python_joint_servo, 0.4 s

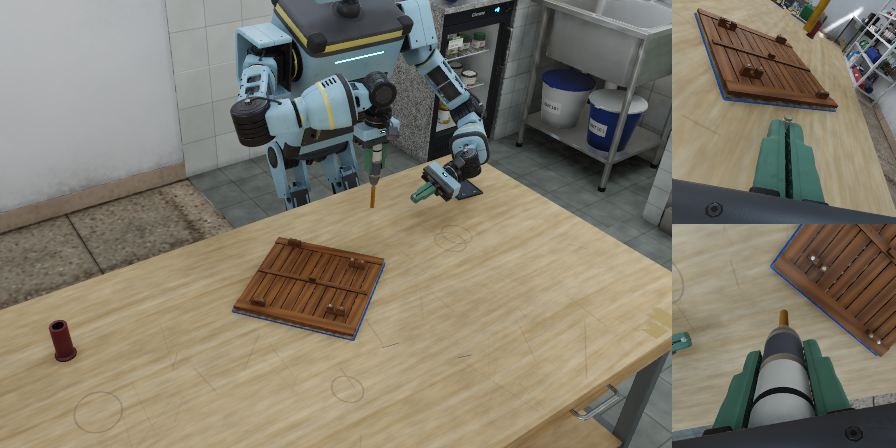R joints 106 38 -75 110 -89 103 70, 451 -163 287, 1 0 -100, 2 -100 0, 31. L joints 47 35 -52 99 -67 42 -57, 432 12 121, 5 -97 -22, -94 -12 31, 2. Torso joints 459. Base. Camera 1628 -1096 1143, -67 47 -57, 56 83 3
right.servo_j([1.859, 0.672, -1.317, 1.920, -1.557, 1.790, 1.228])
right.gripper.move(0.031)
left.servo_j([0.825, 0.603, -0.903, 1.720, -1.166, 0.736, -1.003])
left.gripper.move(0.002)
torso.move(0.459)
base.move(0.000, 0.000, 0.000)

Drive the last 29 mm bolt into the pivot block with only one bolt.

right.servo_j([1.941, 0.490, -1.394, 1.871, -1.514, 1.741, 1.371])
right.gripper.move(0.001)
left.servo_j([0.787, 0.382, -0.819, 1.551, -1.121, 0.793, -1.460])
left.gripper.move(0.000)
